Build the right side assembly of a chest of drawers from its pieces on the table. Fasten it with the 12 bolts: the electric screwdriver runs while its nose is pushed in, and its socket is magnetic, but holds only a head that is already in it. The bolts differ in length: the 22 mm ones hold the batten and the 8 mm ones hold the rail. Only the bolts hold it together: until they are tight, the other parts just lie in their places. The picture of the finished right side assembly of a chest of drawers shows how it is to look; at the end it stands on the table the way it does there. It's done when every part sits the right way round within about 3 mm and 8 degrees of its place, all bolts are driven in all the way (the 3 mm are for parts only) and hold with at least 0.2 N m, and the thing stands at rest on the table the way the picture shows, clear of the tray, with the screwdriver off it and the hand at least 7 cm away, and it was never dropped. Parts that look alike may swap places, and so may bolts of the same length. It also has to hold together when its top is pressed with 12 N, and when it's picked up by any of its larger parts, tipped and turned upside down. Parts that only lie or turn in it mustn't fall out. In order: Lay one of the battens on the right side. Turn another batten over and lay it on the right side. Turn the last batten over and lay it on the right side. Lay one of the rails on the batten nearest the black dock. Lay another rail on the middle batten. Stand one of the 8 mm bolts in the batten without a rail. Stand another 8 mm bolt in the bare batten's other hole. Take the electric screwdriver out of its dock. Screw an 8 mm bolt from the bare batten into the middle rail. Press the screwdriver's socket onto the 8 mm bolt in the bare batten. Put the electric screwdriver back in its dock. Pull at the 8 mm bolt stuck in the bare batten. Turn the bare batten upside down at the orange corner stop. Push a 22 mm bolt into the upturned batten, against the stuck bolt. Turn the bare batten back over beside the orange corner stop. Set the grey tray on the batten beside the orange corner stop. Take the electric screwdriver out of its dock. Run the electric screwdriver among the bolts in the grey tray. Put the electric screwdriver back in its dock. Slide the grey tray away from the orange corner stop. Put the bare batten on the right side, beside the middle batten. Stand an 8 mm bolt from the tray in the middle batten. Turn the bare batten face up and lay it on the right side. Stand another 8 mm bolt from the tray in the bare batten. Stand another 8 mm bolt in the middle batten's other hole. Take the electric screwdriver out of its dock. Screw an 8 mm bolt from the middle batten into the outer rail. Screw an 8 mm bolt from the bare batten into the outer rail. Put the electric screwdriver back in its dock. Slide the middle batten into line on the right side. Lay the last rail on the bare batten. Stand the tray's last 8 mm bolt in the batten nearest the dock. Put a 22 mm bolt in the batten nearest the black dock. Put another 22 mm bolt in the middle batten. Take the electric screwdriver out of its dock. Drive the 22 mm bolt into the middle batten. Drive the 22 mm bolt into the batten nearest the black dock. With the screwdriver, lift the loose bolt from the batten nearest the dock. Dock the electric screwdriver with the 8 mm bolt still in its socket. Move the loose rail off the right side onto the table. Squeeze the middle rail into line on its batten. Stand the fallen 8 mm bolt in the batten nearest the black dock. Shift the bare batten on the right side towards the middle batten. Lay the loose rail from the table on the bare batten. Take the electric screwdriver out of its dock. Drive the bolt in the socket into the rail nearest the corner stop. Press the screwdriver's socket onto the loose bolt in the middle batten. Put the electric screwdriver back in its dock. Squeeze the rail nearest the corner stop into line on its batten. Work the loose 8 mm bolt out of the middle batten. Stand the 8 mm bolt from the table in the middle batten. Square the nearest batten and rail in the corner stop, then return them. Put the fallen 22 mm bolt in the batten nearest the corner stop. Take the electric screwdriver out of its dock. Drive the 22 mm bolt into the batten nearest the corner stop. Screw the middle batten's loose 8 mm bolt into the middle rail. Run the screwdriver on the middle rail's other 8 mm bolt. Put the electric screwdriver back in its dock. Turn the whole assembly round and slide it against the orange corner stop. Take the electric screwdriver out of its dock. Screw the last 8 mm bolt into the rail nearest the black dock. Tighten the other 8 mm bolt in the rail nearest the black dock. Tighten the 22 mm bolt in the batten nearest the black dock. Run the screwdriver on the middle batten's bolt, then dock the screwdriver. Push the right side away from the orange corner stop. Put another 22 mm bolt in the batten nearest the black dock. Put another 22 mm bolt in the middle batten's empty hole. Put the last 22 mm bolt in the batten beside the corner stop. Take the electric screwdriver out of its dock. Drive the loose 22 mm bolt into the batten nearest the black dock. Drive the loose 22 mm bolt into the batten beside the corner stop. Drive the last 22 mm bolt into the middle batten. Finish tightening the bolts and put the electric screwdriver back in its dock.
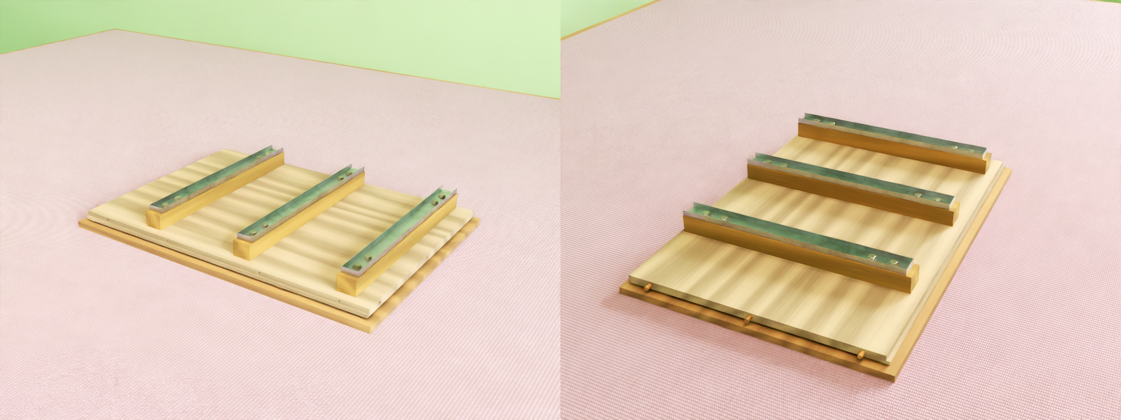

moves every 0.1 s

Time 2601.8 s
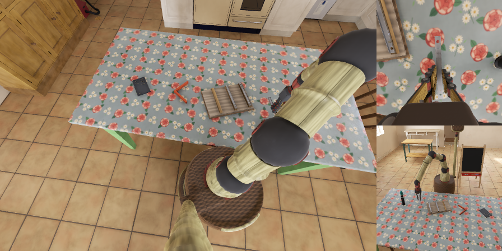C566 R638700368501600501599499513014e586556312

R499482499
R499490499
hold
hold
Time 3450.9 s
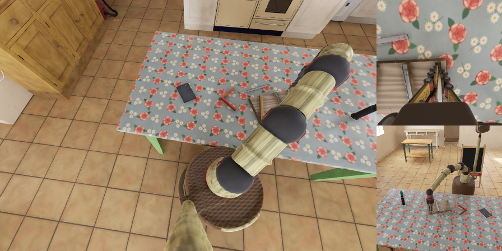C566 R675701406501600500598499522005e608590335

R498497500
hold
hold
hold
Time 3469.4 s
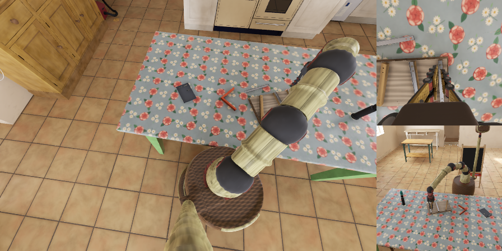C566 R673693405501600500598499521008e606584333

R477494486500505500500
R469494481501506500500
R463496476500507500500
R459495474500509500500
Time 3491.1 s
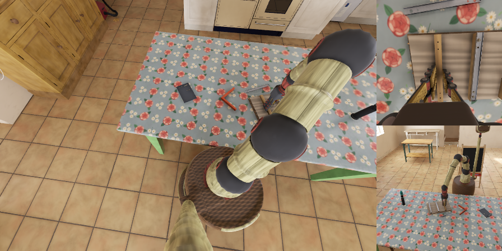C566 R630707376501600501597499522016e585561319

hold
hold
hold
hold
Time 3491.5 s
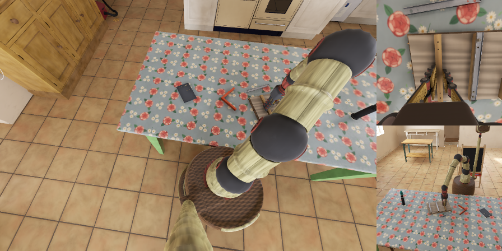C566 R631707376501600501597499522016e585561319

hold
hold
hold
hold
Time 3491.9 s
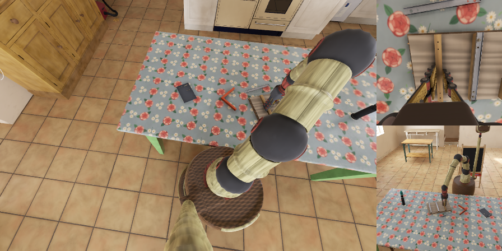C566 R630707376501600501597499522016e585561319

hold
hold
hold
hold
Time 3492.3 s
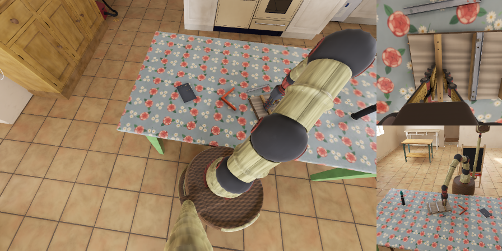C566 R630707376501600501597499522016e585561319

hold
hold
hold
hold
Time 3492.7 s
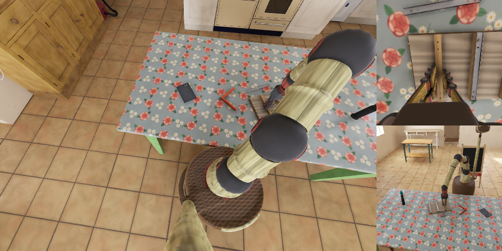C566 R630707376501600501597499522016e585561319

hold
hold
hold
hold
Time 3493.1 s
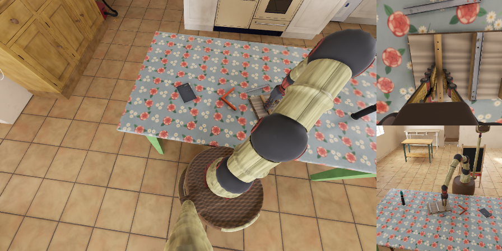C566 R630707376501600501597499522016e585561319

hold
hold
hold
hold
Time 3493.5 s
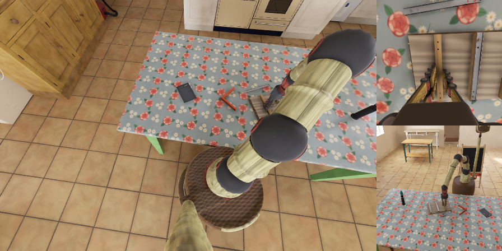C566 R630707376501600501597499522016e585561319

hold
hold
hold
hold
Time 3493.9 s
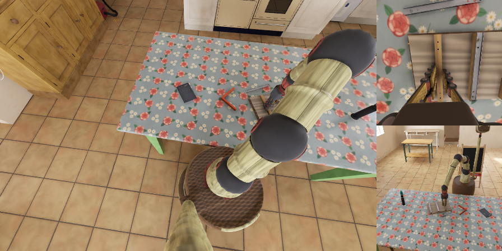C566 R630707376501600501597499522016e585561319

hold
hold
hold
hold
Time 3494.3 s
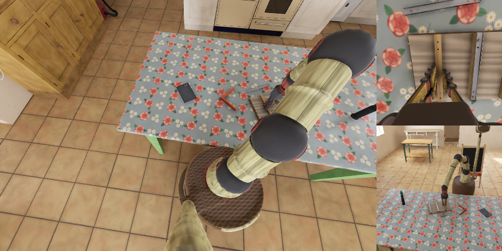C566 R630707376501600501597499522016e585561319

hold
hold
hold
hold
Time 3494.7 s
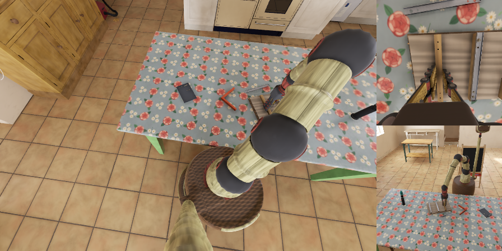C566 R630707376501600501597499522016e585561319

hold
R499499499499500500514
hold
hold
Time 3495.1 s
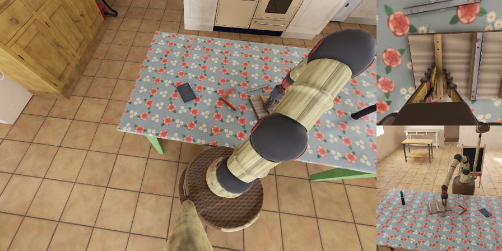C566 R630707376501600501597499522016e585561319

hold
hold
hold
hold
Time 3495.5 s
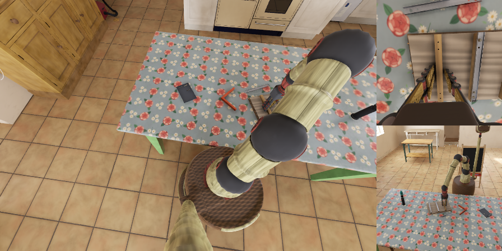C566 R630707376501600500597499522030e585561319

hold
hold
hold
hold
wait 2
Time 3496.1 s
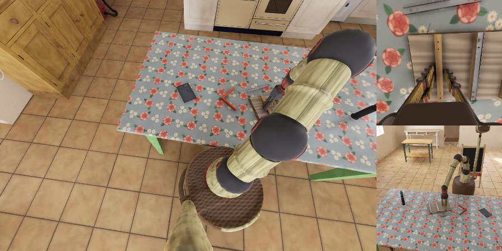C566 R630707376501600500597499522030e585561319

hold
hold
hold
hold
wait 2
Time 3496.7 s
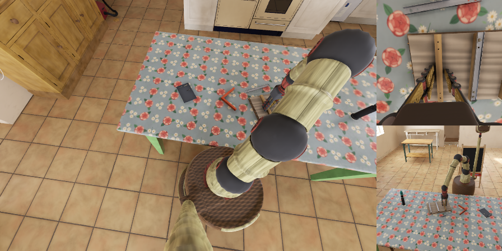C566 R630707376501600500597499522030e585561319

hold
hold
hold
hold
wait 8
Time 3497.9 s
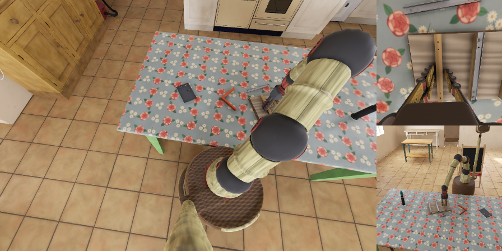C566 R630707376501600500597499522030e585561319

hold
hold
hold
hold
